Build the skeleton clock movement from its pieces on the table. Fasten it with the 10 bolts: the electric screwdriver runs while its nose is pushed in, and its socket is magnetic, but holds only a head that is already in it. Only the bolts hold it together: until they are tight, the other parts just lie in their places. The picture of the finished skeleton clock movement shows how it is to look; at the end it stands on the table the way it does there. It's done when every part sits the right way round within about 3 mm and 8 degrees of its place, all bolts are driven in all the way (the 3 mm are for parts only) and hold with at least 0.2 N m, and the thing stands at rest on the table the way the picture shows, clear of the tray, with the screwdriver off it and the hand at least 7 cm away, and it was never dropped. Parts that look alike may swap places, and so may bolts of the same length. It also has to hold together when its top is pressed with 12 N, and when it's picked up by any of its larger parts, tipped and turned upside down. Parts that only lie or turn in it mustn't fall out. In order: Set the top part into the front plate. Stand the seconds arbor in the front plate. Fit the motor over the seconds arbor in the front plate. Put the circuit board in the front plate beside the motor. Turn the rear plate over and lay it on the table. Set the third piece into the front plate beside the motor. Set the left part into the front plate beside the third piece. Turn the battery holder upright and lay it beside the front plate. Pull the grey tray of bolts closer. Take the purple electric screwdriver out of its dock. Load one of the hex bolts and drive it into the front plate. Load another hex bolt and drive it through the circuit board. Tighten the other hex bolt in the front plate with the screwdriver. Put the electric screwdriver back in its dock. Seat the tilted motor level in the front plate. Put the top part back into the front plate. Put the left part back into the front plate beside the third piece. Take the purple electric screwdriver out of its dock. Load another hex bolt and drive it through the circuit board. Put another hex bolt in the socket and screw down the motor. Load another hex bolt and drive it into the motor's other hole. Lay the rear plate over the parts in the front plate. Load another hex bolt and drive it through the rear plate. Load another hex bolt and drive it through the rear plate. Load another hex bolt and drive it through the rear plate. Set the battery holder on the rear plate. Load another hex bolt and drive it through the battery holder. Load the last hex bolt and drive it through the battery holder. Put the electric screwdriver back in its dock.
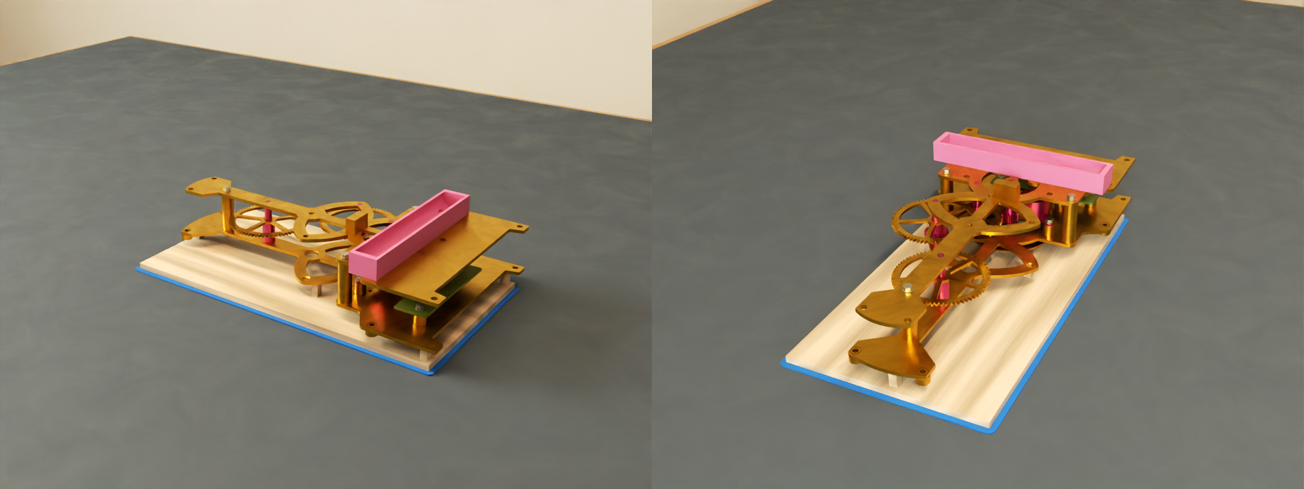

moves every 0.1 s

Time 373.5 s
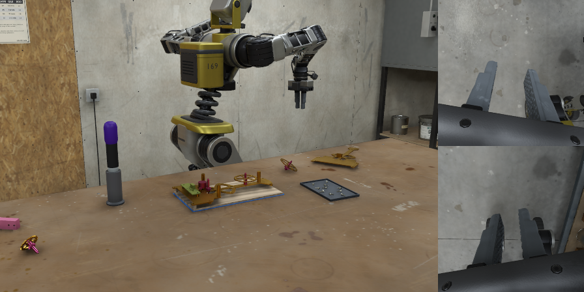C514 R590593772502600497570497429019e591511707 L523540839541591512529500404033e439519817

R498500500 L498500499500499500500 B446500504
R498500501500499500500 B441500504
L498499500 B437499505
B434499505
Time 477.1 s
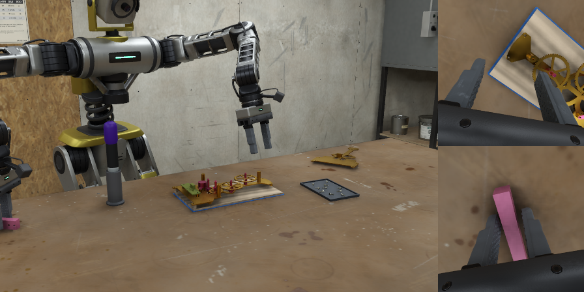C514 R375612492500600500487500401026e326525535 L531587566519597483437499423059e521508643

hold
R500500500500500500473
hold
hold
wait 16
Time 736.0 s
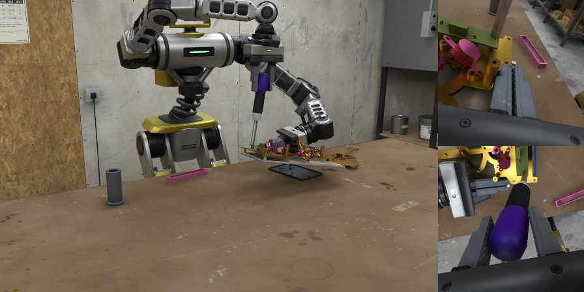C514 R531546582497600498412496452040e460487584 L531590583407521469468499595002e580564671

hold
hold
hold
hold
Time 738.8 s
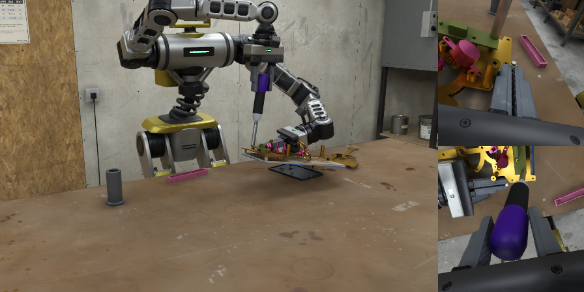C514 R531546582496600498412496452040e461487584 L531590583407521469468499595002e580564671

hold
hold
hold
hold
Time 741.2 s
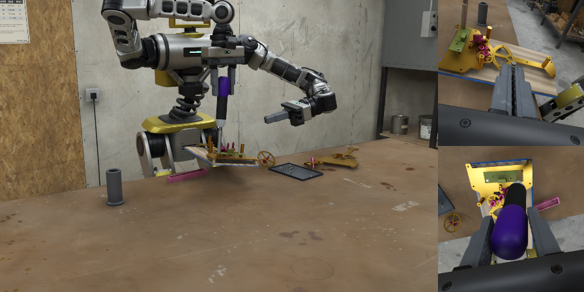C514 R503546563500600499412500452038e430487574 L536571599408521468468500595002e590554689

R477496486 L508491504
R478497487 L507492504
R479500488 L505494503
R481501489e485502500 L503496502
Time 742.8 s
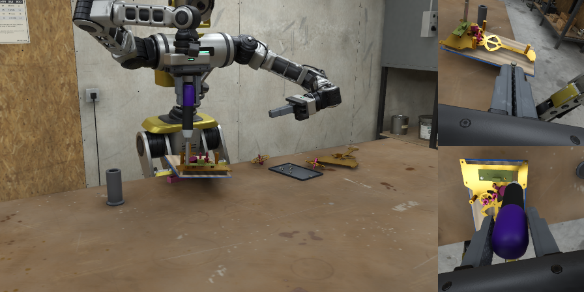C514 R480550548500600500412499452037e412491573 L540567601407521469468500595002e591552691

hold
hold
hold
hold
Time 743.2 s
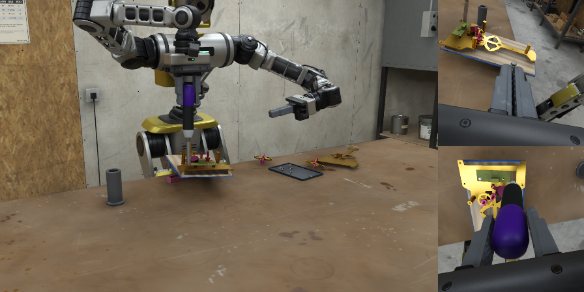C514 R480550548499600500412499452036e412491573 L540567601407521469468500595002e591552691

R500497501501500500490
R500497501501500500490
R500496501502500500490
R500496501502500499490
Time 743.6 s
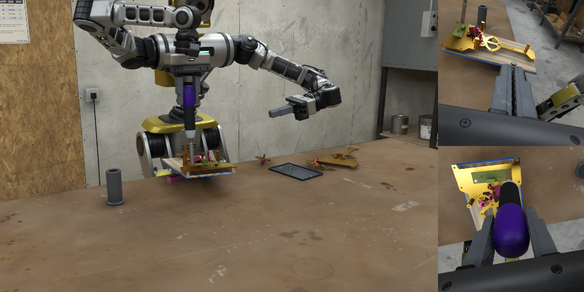C514 R480550548499600500412499452034e412491573 L540567601407521469468500595002e591552691

hold
hold
hold
R500497501501500500500
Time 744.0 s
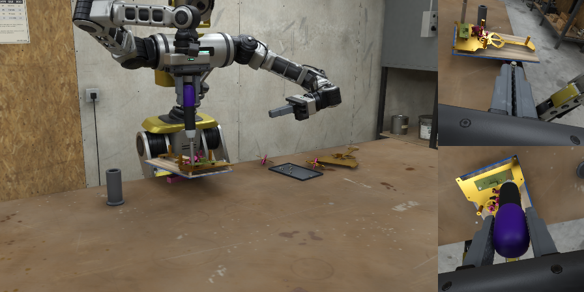C514 R480549548500600500412500452034e412491573 L540567601407521469468500595002e591552691

hold
hold
hold
hold
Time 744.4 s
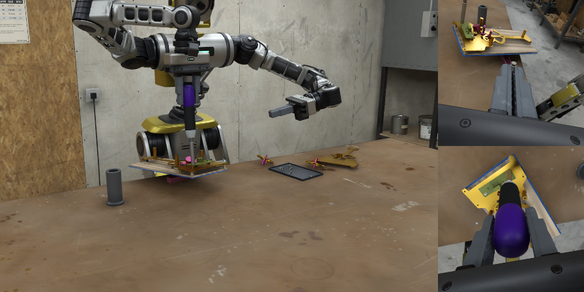C514 R480549548500600499412500452033e412491573 L540567601407521469468500595002e591552691

hold
hold
hold
hold
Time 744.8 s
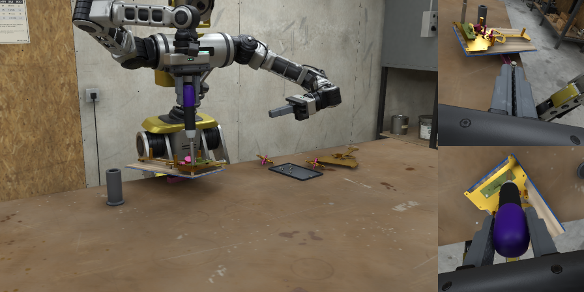C514 R480549548500600500412500452034e412491573 L540567601407521469468500595002e591552691

hold
R500498501
R500497501
hold
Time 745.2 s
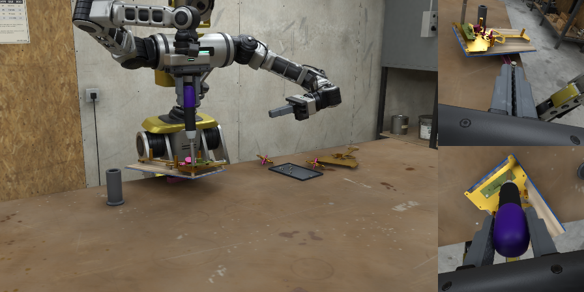C514 R480550548501600499412500452034e412491573 L540567601407521469468500595002e591552691

hold
hold
hold
hold
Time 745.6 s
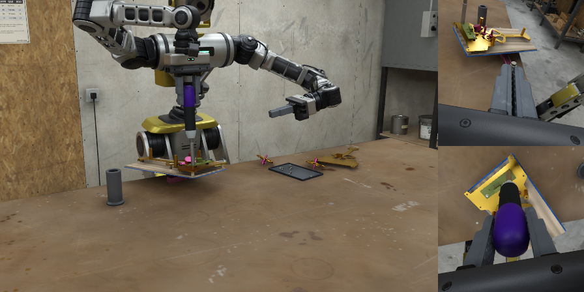C514 R480550548501600500412501452034e412491573 L540567601407521469468500595002e591552691

hold
hold
hold
hold
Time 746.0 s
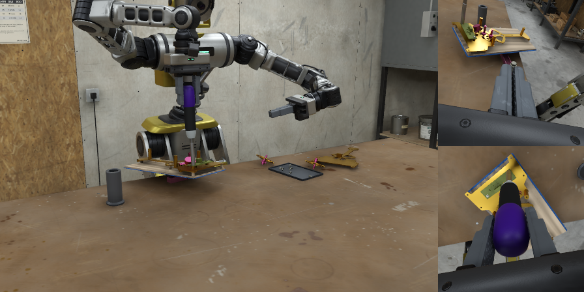C514 R480550548500600499412500452034e412491573 L540567601407521469468500595002e591552691

R500498502
R500497501
R499496501
hold
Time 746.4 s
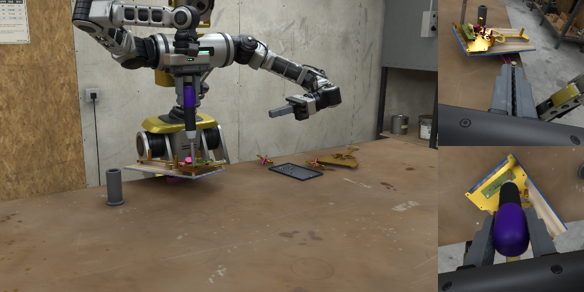C514 R480550548501600500412500452034e411491573 L540567601407521469468500595002e591552691

hold
hold
hold
hold
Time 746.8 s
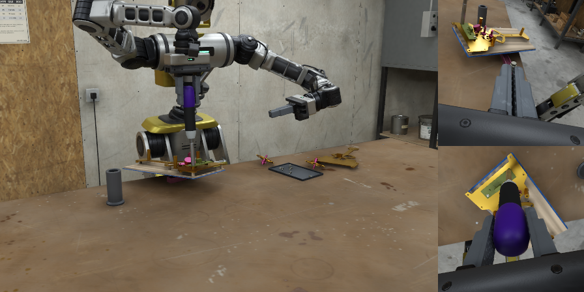C514 R480550548500600499412500452034e412491573 L540567601407521469468500595002e591552691

hold
hold
hold
hold
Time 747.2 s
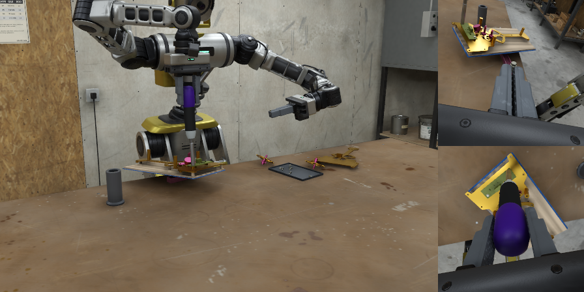C514 R480550548500600500412500452034e412491573 L540567601407521469468500595002e591552691

hold
hold
hold
hold
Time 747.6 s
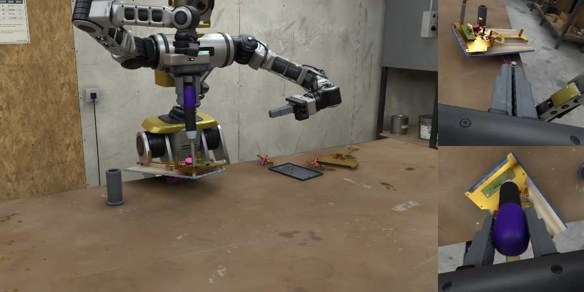C514 R480550548501600500413501452034e411492573 L540567601407521469468500595002e591552691

hold
R500497499502500502500
R501496498504501502500
R502496497505503503500
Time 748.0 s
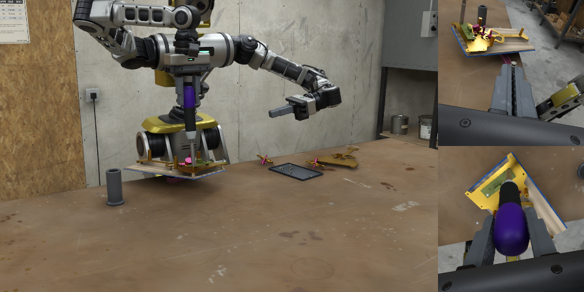C514 R480549547500600501412501452034e412492573 L540567601407521469468500595002e591552691

R503496495506506503500
R503497494506509502500
R502497493506512502500
R501497493506516503500
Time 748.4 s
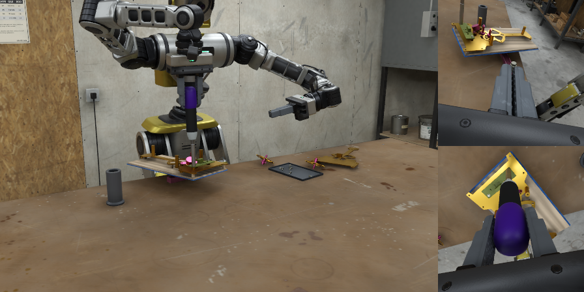C514 R481549544498600508407501464034e417492572 L540567601407521469468500595002e591552691

R502497494505519502500
R501497496504521501500
R500496497503523500500e501496501
R500496499502525499500
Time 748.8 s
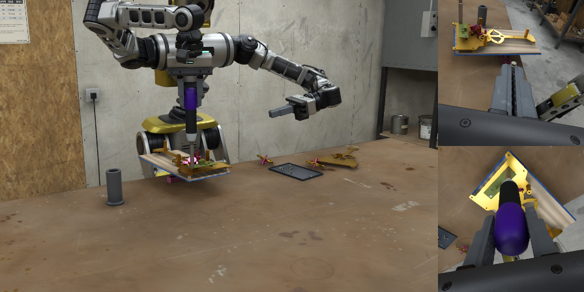C514 R482550542500599513400501495034e420492572 L540567601407521469468500595002e591552691

R499496499502526499500
R498497499503527500500
R498497499503529501500
R499496500502529500500
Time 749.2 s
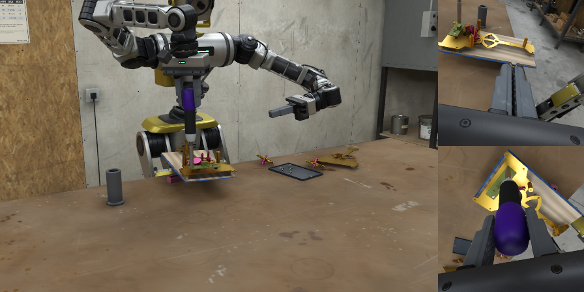C514 R481550541506599512407502536033e416491572 L540567601407521469468500595002e591552691

R499496500502529500500
R500496499502529499500
R500496499501528499500
R499498500502527499500
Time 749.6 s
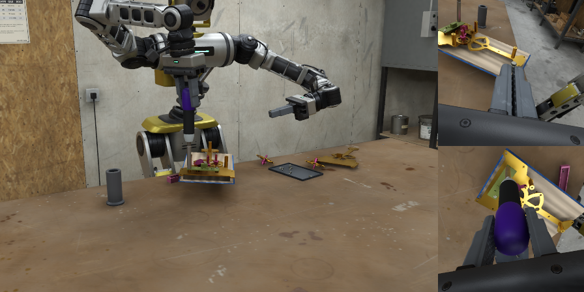C514 R481549540510599508430502572034e414489574 L540567601407521469468500595002e591552691

R500499500502526499500e493503501
R500501500501524499500
R500503501502522498500
R500503501503520498500
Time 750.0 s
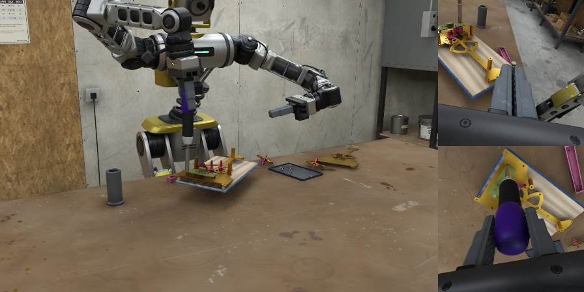C514 R481551540512599504461502592034e412490574 L540567601407521469468500595002e591552691

R500505501501517498500
R500505501501513498500
R500505500501510498500
R500505500501507498500
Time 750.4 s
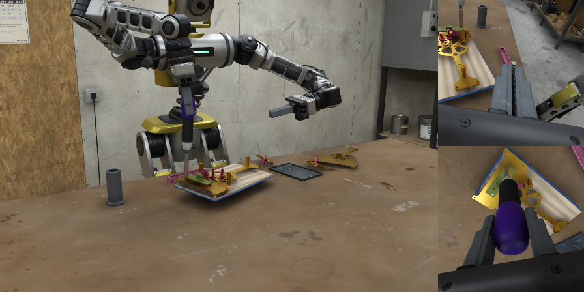C514 R481555539513599500481502598034e411490574 L540567601407521469468500595002e591552691

R500505501502504498500
R500504501
R500501501
R500499501
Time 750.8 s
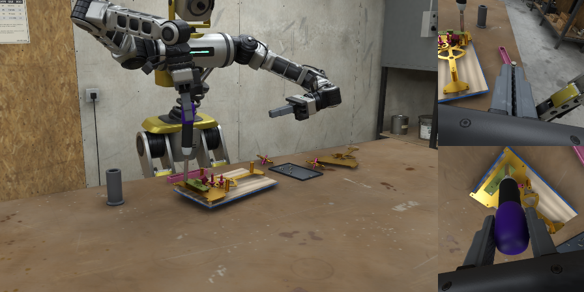C514 R480558540514599502485500599034e411491574 L540567601407521469468500595002e591552691

hold
R501497500
hold
hold
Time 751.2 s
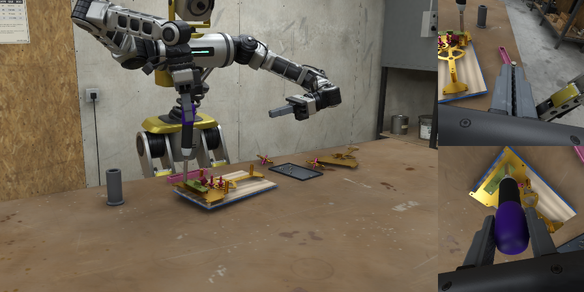C514 R481559539513599501485501599034e411491574 L540567601407521469468500595002e591552691

hold
hold
R500498501
hold
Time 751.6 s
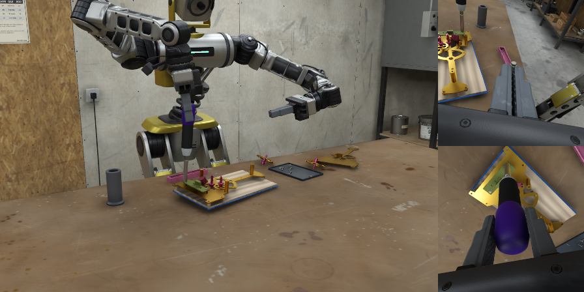C514 R481559539513599501485501599033e411491574 L540567601407521469468500595002e591552691

R500496501
hold
R500496501
hold
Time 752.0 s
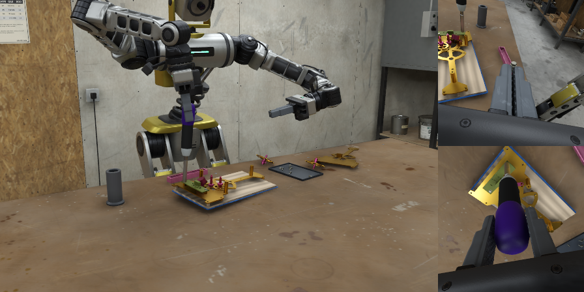C514 R481559539513599502485501599034e411491574 L540567601407521469468500595002e591552691

R500497501
R501496501
hold
hold
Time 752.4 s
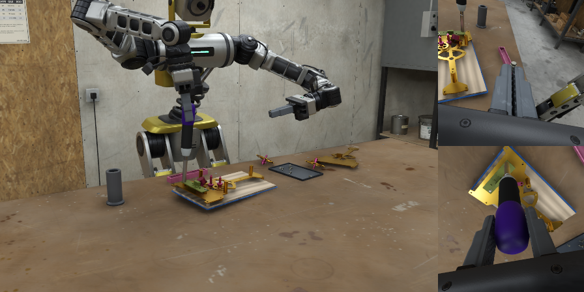C514 R481558540513599500485502599034e411491574 L540567601407521469468500595002e591552691

hold
R500497500
hold
hold
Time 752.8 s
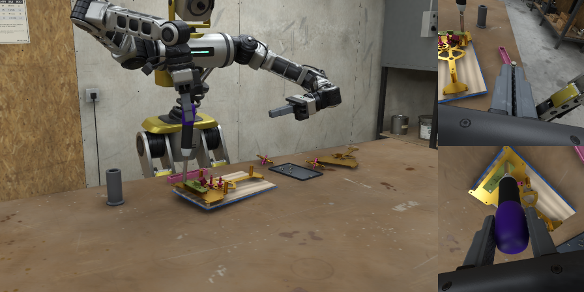C514 R481558539514599501485501599034e411491574 L540567601407521469468500595002e591552691

hold
hold
hold
hold
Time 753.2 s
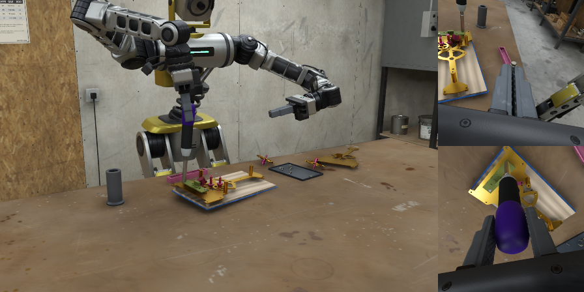C514 R480558539514599502485501599034e411491574 L540567601407521469468500595002e591552691

hold
hold
hold
hold
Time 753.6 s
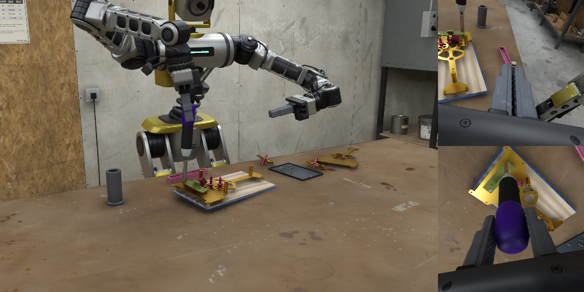C514 R481558539514599501485501599034e411491574 L540567601407521469468500595002e591552691

hold
hold
hold
hold
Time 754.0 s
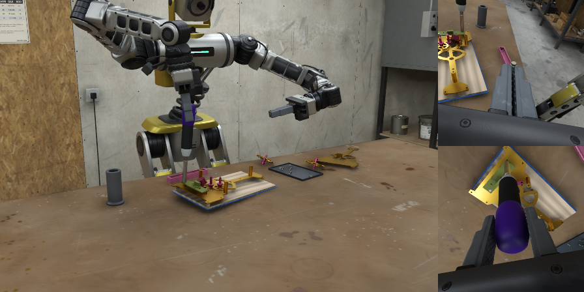C514 R481558539514599501485501599034e411491574 L540567601407521469468500595002e591552691

hold
hold
hold
hold
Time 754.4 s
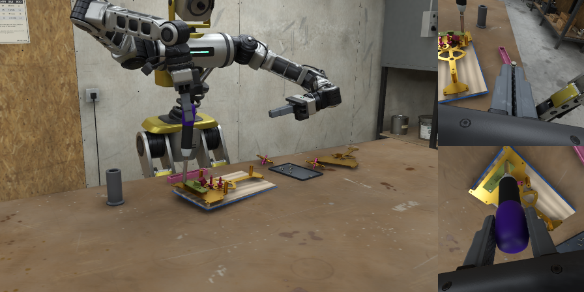C514 R480558540514599502485500599034e411491574 L540567601407521469468500595002e591552691

hold
hold
hold
hold
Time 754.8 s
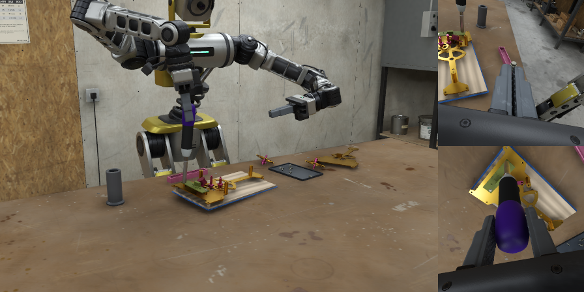C514 R481558539514599501485501599034e411491574 L540567601407521469468500595002e591552691

hold
hold
hold
hold
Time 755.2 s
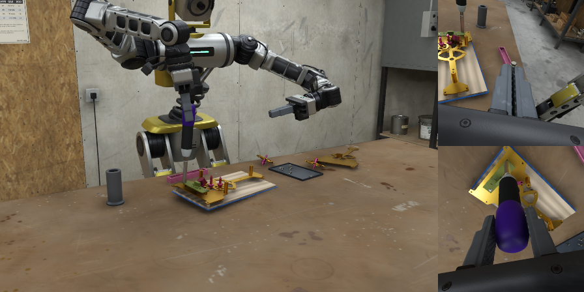C514 R480558539514599502485500599034e411491574 L540567601407521469468500595002e591552691

hold
hold
hold
hold
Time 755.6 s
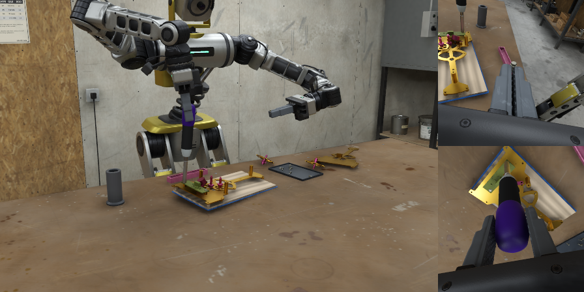C514 R481558539514599501485501599033e411491574 L540567601407521469468500595002e591552691

hold
hold
hold
R501498501
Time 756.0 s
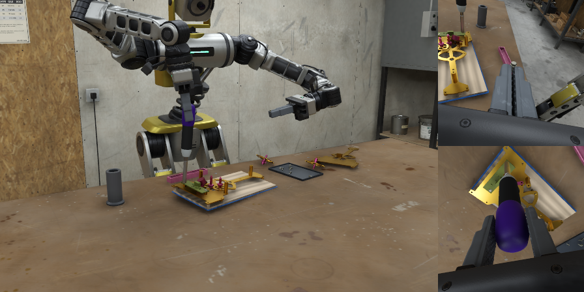C514 R480558539514599502485501599034e411491574 L540567601407521469468500595002e591552691

hold
R500497501
hold
hold
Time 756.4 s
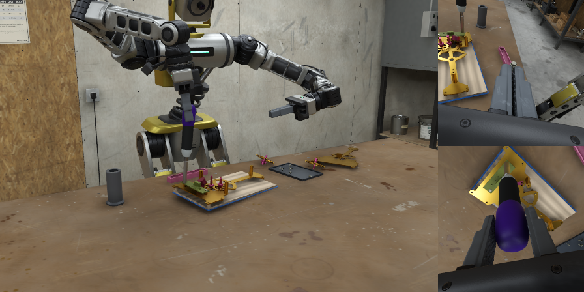C514 R480558540514599501485501599034e411491574 L540567601407521469468500595002e591552691

R499498500
R499498500500500498500
R498499500
R498499500501500498500
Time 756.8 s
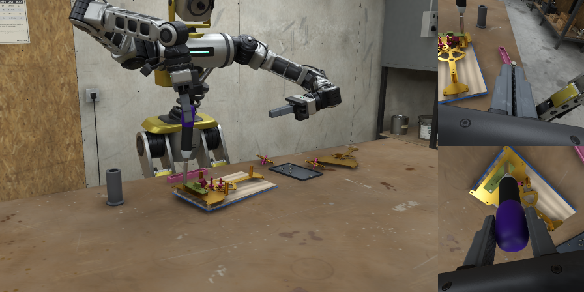C514 R480559539515599501485501599034e410492574 L540567601407521469468500595002e591552691

R498500500500500498500e492507499
R497500500500500497500
R496500500
R497499500501500498500
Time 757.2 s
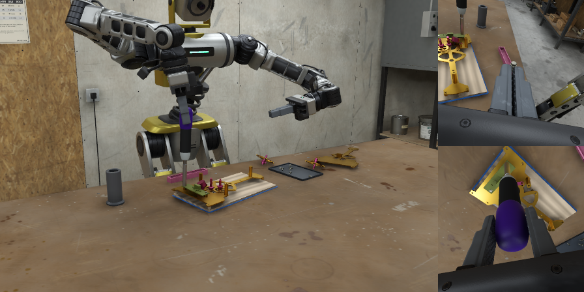C514 R479560539517599501485502599034e407494573 L540567601407521469468500595002e591552691

R497499499501500498500
R496500499501500497500
R496501500
R497501500
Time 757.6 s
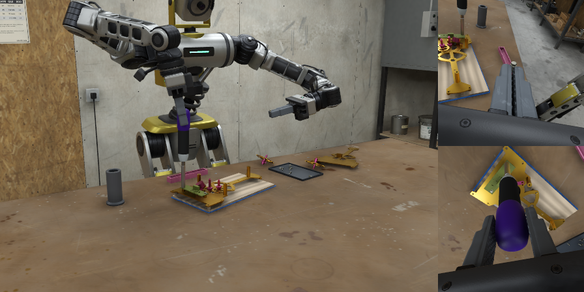C514 R477561539519598501485502599034e405495574 L540567602407521469468500595002e591552691

R498500500
R498500500502500498500
R499500500502500497500
R499499500
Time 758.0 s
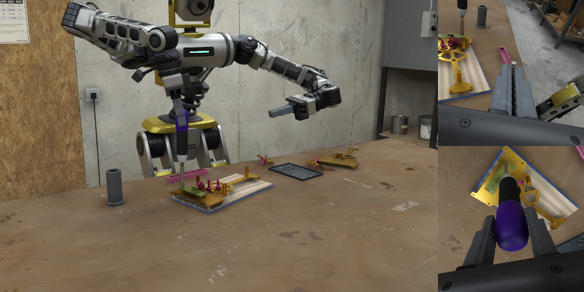C514 R476561538520598501485502599034e404495574 L540567602407521469468500595002e591552691

R500500500
hold
hold
R501500501
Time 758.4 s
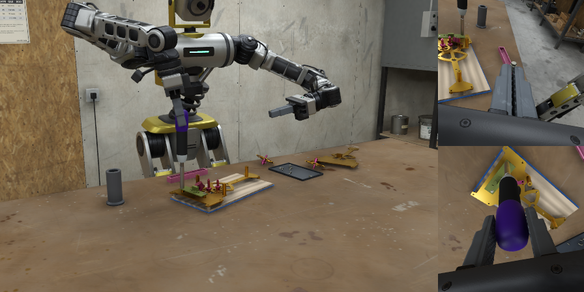C514 R476561538520598501485502599034e404496574 L540567602407521469468500595002e591552691

hold
hold
hold
hold
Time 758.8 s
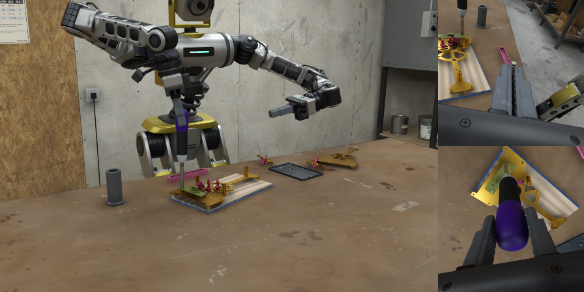C514 R476561538520598501485502599034e404495574 L540567602407521469468500595002e591552691

hold
hold
R500501500
R500500500
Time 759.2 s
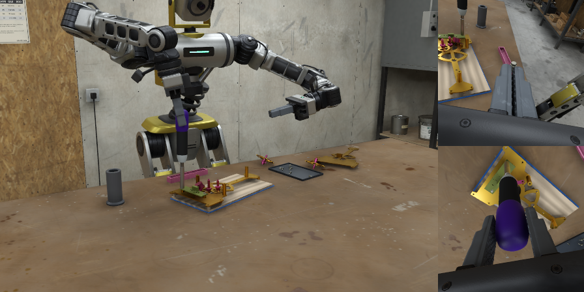C514 R476561538520598501485502599034e404496574 L540567602407521469468500595002e591552691

hold
hold
hold
hold
